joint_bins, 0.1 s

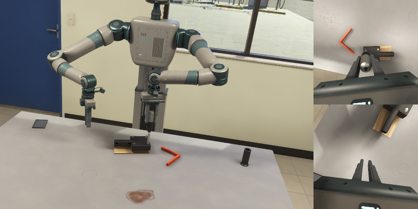R joints 53 48 -72 108 -116 88 -67, 537 -270 147, 0 1 -100, 83 56 0, 19. L joints 77 29 -97 115 74 -83 112, 498 83 212, 0 0 -100, 41 -91 1, 37. Torso joints 856. Camera 2166 275 1020, -92 -9 -39, -14 99 10

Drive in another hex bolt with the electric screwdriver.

128 128 128 128 128 128 128 36 129 128 128 128 129 128 128 20 128
